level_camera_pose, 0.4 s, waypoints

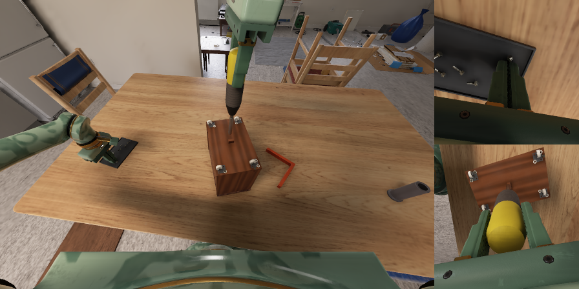R 37 151 284, -9 100 -1, -13 0 99, 37. L -451 544 314, 0 100 0, -24 0 -97, 2. Base. Head 0 54. Camera 563, 0 81 59, 100 0 0
R509538321491600499487500599037 L387636329500600500476500403002 B500500500 E500500

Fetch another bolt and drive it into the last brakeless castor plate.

R509537321490600499487500599000 L389636328500600500476500403006 E500499
